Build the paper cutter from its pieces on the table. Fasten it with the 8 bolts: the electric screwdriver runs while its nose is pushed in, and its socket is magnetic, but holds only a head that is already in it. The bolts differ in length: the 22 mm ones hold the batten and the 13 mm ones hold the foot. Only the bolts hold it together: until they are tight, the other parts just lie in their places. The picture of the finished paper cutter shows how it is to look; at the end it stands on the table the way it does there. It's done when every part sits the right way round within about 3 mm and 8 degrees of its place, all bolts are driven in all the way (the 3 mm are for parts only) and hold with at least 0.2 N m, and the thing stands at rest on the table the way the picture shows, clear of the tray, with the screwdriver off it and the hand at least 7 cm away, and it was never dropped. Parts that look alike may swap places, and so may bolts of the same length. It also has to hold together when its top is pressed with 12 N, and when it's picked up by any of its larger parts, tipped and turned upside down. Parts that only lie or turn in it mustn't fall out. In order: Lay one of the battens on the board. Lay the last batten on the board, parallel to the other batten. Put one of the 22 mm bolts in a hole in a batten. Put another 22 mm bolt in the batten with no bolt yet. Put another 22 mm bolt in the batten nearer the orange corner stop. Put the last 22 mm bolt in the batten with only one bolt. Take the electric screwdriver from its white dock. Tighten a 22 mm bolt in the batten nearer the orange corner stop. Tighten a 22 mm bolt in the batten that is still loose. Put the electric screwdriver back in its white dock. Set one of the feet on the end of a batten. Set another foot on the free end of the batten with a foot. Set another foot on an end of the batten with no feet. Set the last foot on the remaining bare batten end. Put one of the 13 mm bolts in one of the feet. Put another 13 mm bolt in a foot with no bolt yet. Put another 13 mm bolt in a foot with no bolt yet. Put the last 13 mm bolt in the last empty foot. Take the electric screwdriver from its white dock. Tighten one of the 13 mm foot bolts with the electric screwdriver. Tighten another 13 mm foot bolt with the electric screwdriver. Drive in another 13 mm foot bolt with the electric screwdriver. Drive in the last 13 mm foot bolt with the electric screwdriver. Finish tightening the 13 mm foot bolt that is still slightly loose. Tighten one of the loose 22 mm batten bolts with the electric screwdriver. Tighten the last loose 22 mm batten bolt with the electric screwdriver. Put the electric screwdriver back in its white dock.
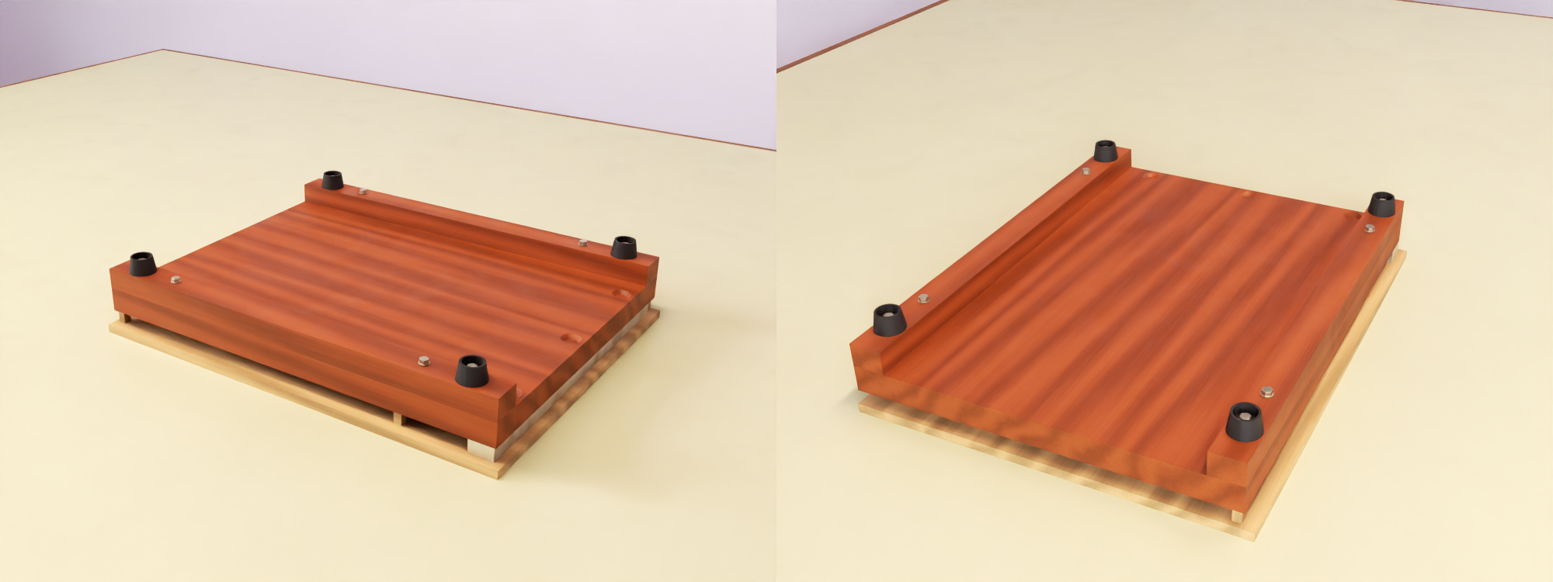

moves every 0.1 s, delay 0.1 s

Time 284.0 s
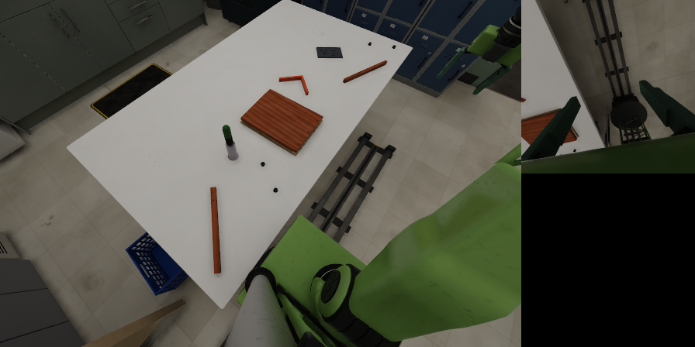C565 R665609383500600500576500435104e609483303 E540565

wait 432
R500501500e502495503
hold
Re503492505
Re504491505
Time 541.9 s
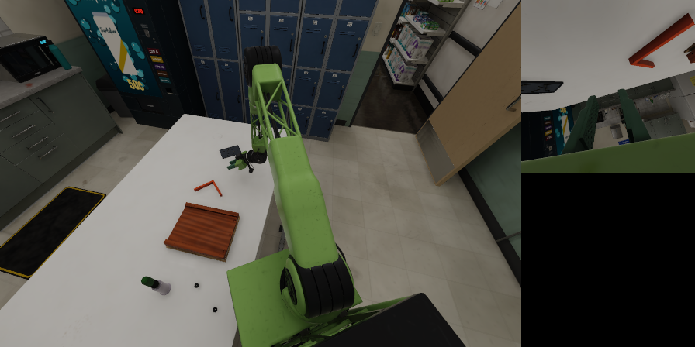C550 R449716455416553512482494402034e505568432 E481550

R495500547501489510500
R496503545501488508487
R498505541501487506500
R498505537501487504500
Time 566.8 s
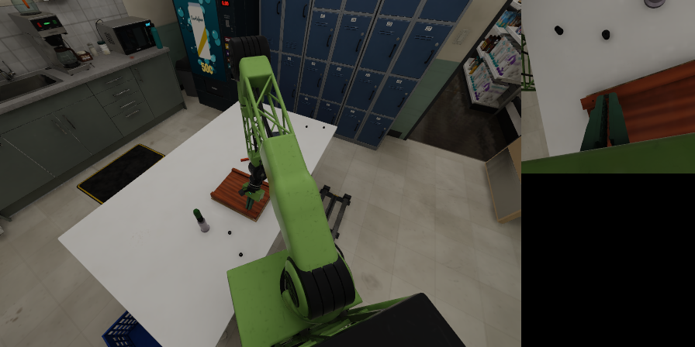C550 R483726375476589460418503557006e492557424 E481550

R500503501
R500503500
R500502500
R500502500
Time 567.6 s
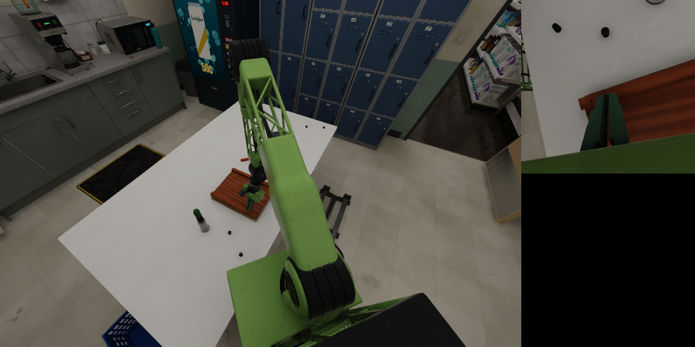C550 R483727375476589460418503557006e492559425 E481550

hold
hold
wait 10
R500502500
R500505499
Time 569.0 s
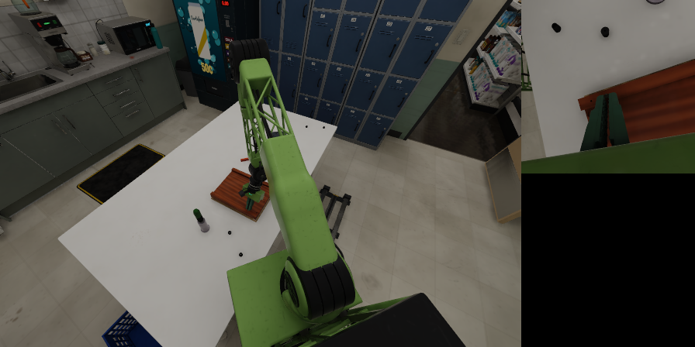C550 R483728375476589461418503557006e492559426 E481550

R500507499
R500506500500500500515
R500504500500500500507
hold
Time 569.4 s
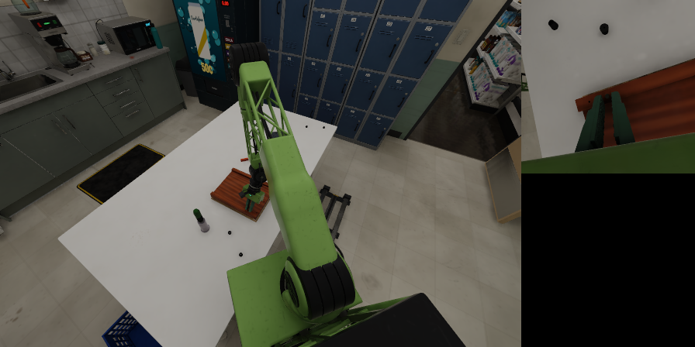C550 R483730375476589461418503557012e491562427 E481550

hold
hold
hold
hold
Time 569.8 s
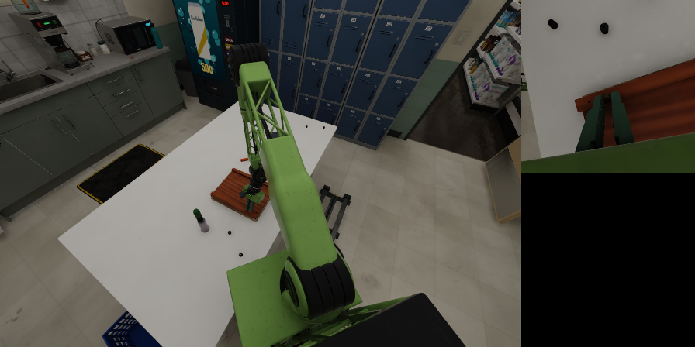C550 R483730375476589461418503557013e491562427 E481550

hold
hold
hold
hold
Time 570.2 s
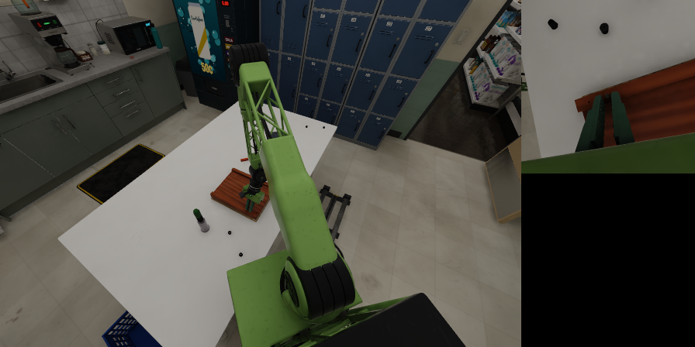C550 R483730375476589461418503557013e491562427 E481550

hold
hold
hold
hold
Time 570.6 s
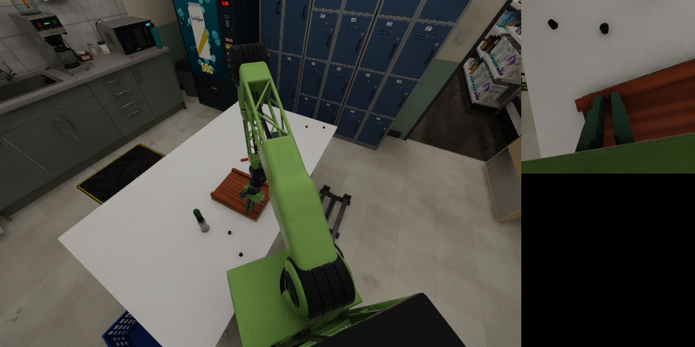C550 R483730375476589461418503557013e491562427 E481550

hold
hold
hold
hold
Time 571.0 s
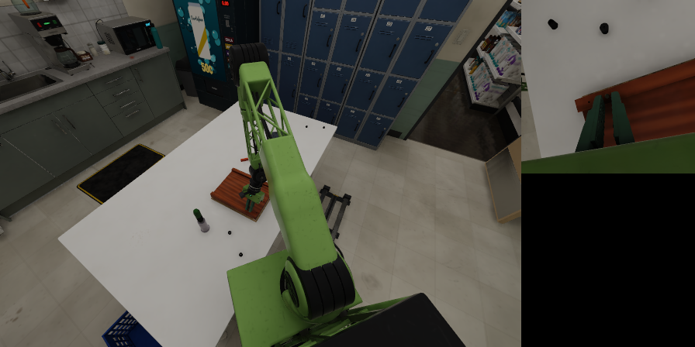C550 R483730375476589461418503557013e491562427 E481550

hold
hold
hold
hold
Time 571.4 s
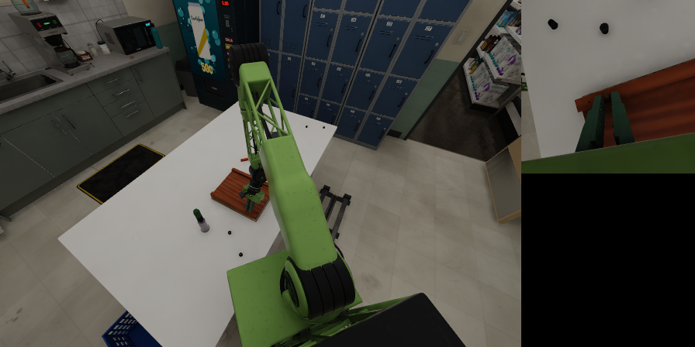C550 R483730375476589461418503557013e491562427 E481550

hold
hold
hold
hold
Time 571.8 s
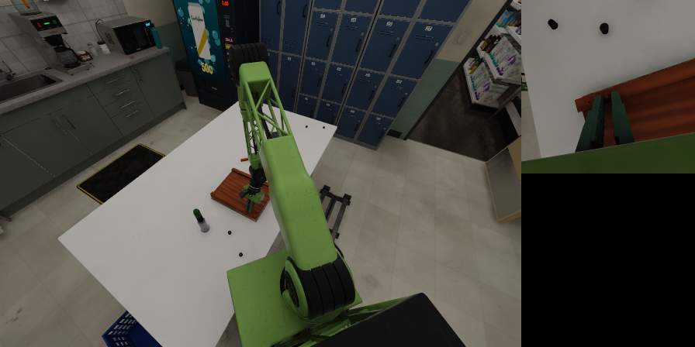C550 R483730375476589461418503557013e491562427 E481550

hold
hold
hold
hold
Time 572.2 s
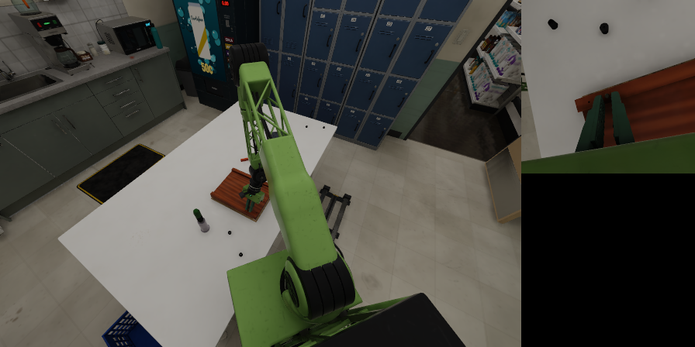C550 R483730375476589461418503557013e491562427 E481550

hold
hold
hold
hold
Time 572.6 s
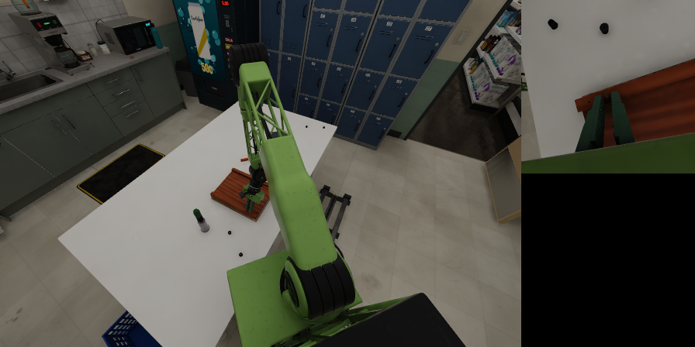C550 R483730375476589461418503557013e491562427 E481550

hold
hold
hold
hold
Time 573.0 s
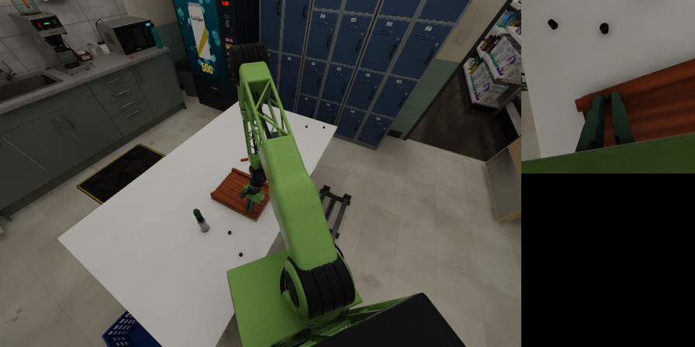C550 R483730375476589461418503557013e491562427 E481550

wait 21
R500498500
R501496500
R501490500
R501483500
R501481499
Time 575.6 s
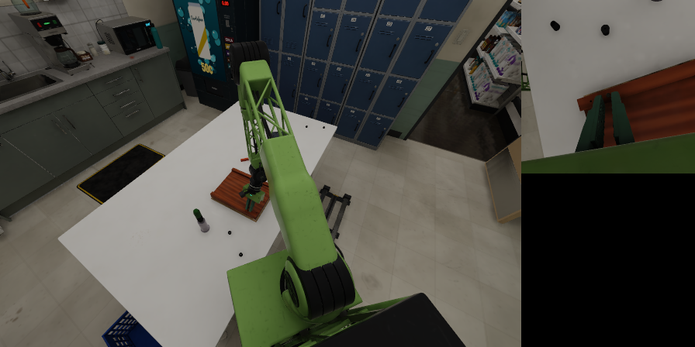C550 R484727375476589461418503557013e492557424 E481550

R500485500
R499491500
R499496499
hold
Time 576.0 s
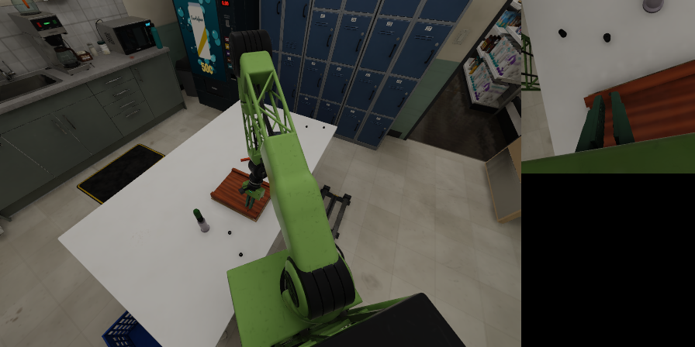C550 R484721375476589461418503557013e493552422 E481550

hold
hold
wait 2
B504495499
B511486497
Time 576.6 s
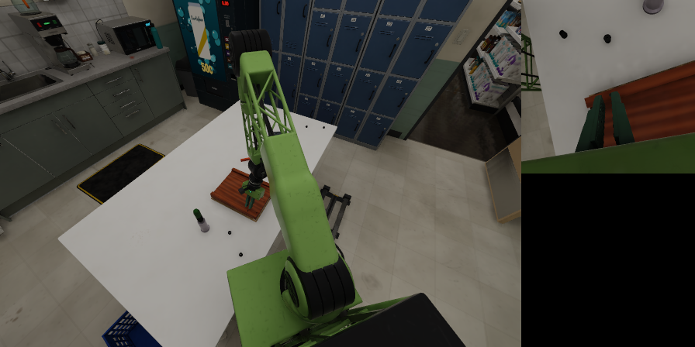C550 R484721375476589461418503557013e493552423 E481550

B520476495
B528467493
B533460491
R501500501 B537457490
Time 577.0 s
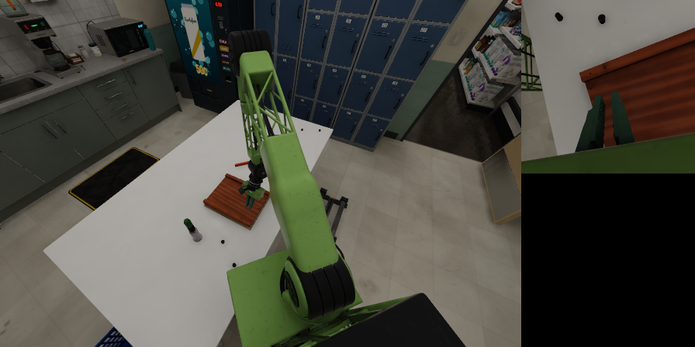C550 R484721375476589461418503557013e490552419 E481550

B540456490
B539456491
B537458491
B533464491
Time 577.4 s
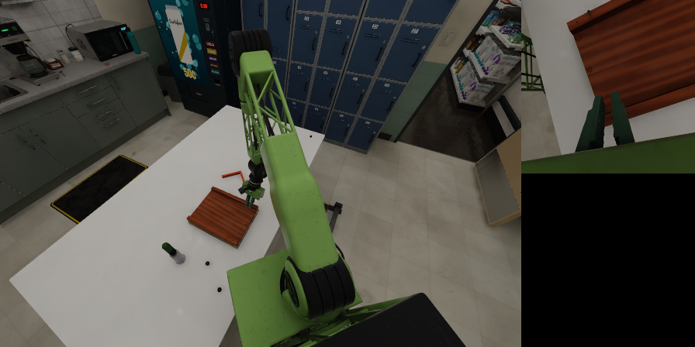C550 R484721375476589461418503557013e491552419 E481550

B526472493
B518480496
B510490498
hold
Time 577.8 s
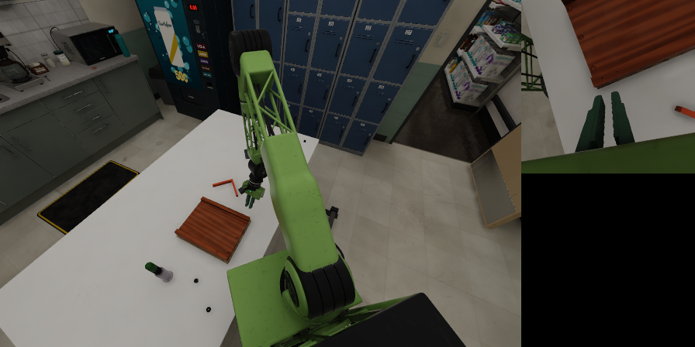C550 R483721375476589460418503557013e493552422 E481550

hold
hold
hold
hold
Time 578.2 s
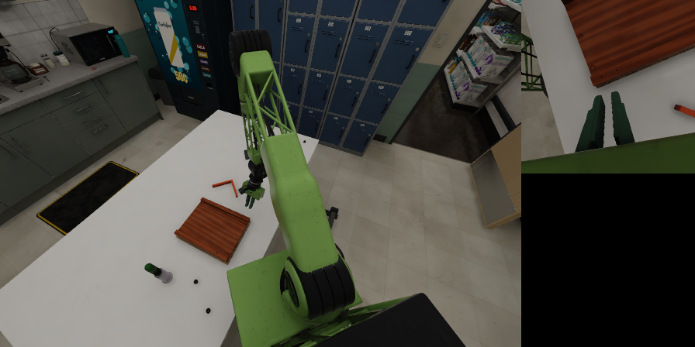C550 R484721375476589461418503557013e493552422 E481550

hold
hold
hold
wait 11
R501499504501498502500
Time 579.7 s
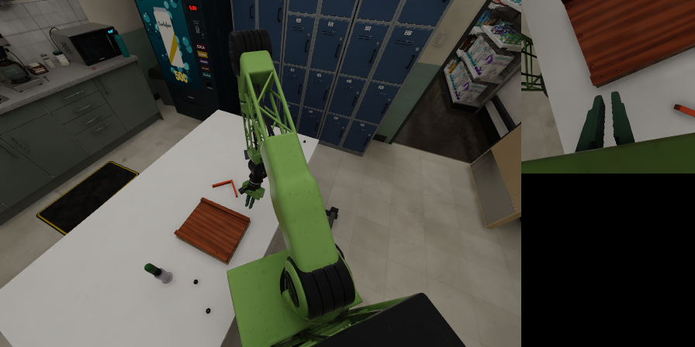C550 R484721375476589461417502556013e493552422 E481550

R502497512503495506500
R502495526506490511500
R500493540510484517500
R500493550513480521508
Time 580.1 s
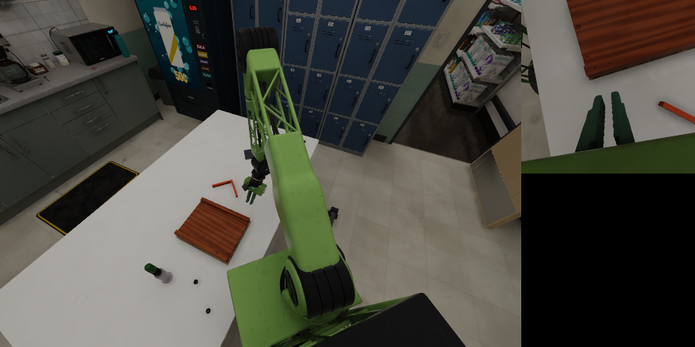C550 R484719389465587465410479538013e502549423 E481550

R502495554514477522500
R503496555516476522500
R502497554517475521500
R502497553518474520500
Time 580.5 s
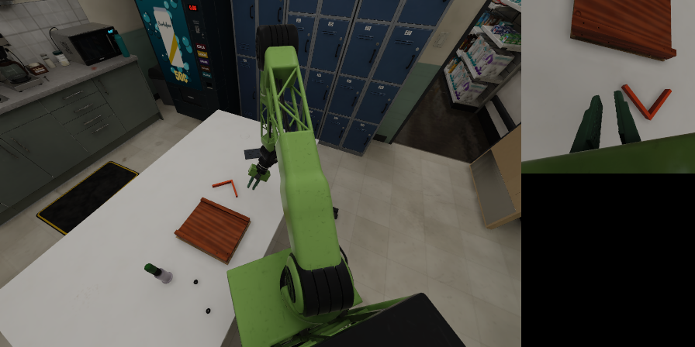C550 R485717410451582469414449500021e517550426 E481550

R501498553519474519500
R502500552520474519500
R503503553520473518500
R503505554520472517500
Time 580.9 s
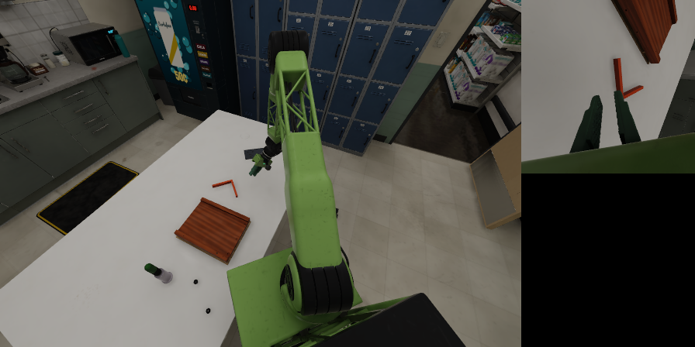C550 R487717434442575470442435451021e526556430 E481550

R502506553521472516500
R503508553521473515500
R505510553521472515500
R506513551521472514500
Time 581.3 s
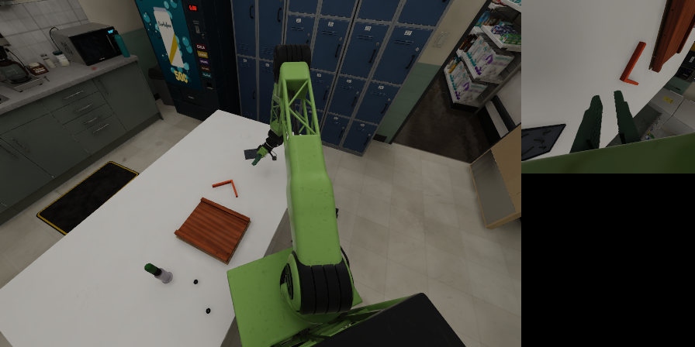C550 R489720457438571466487449415021e530568436 E481550

R504514549521472514500
R503515549521472513500
R504516551521472512500
R504518548519476510500
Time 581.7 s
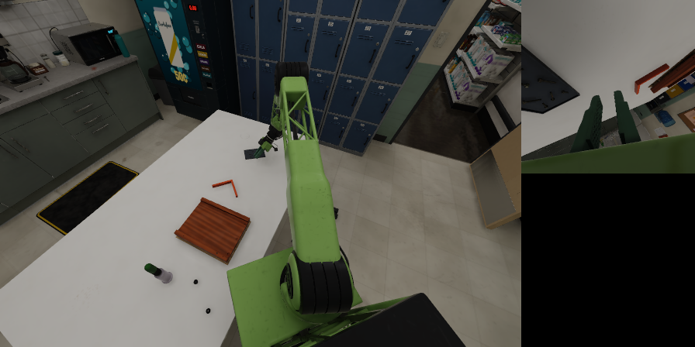C550 R492728483441571462540484410021e531585441 E481550

R502519539516483508500
R501519525511492506500
R501516511506501503500
R501512502503505501500
